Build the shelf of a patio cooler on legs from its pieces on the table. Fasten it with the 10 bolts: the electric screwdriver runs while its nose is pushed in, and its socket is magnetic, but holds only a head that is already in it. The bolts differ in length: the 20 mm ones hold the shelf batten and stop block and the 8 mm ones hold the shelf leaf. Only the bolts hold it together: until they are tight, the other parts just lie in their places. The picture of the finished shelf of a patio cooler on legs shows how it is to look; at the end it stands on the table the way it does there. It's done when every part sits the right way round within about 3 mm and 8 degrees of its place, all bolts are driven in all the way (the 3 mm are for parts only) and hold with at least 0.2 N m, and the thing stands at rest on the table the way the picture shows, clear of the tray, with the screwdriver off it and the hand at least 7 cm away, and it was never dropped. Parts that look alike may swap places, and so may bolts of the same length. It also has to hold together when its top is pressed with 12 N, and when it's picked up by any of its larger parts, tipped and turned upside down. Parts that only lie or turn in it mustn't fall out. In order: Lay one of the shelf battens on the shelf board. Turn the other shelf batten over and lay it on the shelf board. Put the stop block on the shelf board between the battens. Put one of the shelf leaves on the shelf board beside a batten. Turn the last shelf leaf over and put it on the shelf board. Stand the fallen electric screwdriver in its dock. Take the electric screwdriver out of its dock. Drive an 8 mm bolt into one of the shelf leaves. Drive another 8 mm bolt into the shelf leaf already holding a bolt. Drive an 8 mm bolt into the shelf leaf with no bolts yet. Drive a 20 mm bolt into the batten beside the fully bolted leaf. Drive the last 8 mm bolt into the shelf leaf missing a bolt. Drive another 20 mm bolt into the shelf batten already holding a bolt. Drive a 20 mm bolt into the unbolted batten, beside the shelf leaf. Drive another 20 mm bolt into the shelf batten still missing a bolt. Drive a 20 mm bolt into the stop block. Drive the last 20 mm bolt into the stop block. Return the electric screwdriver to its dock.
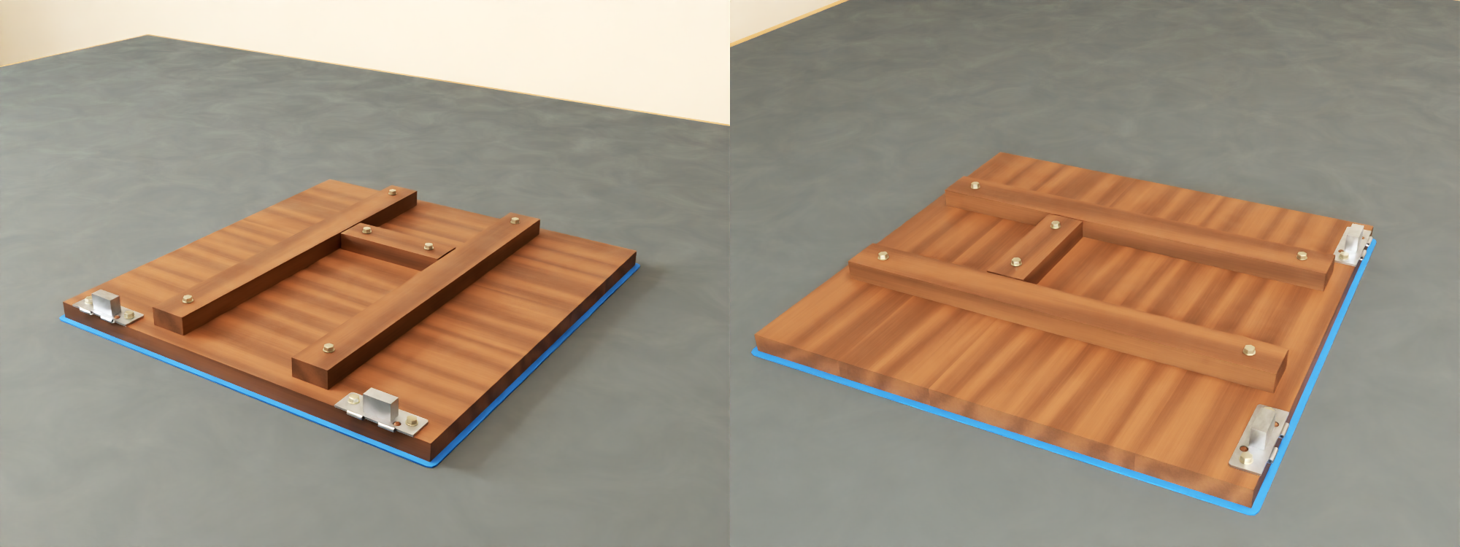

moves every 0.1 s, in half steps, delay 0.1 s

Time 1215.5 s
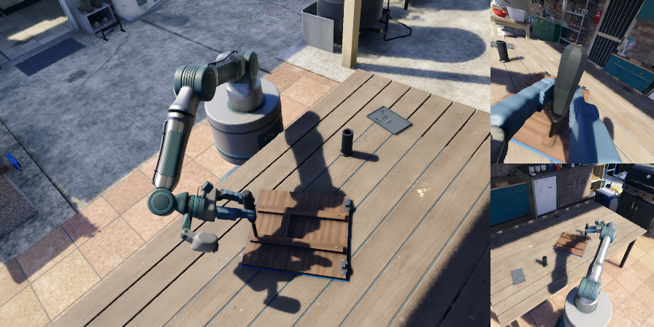C546 R476708398596529496496501400029e440651485

hold
hold
R499496504
hold
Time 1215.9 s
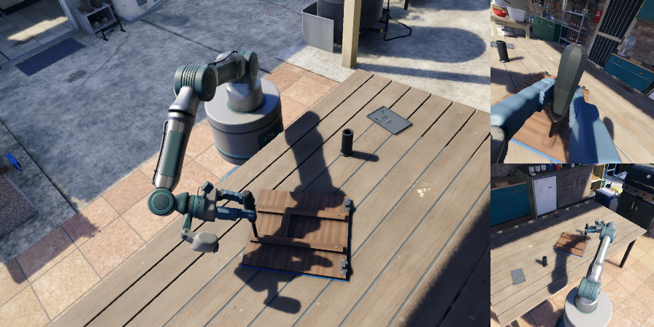C546 R476708398596529496496501400029e440651485

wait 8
R499498503
R499502503
R499504503
R501506502
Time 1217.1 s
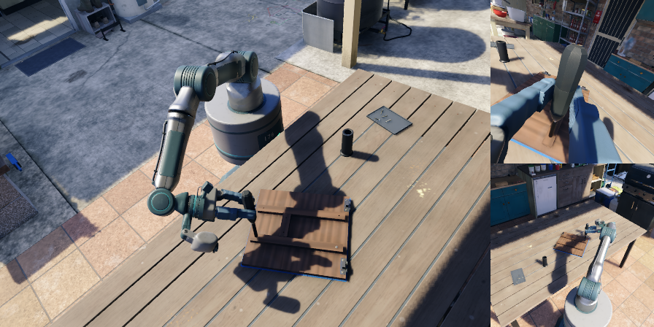C546 R476708398596529496496501400029e440651485

R501506502
hold
hold
R501506504
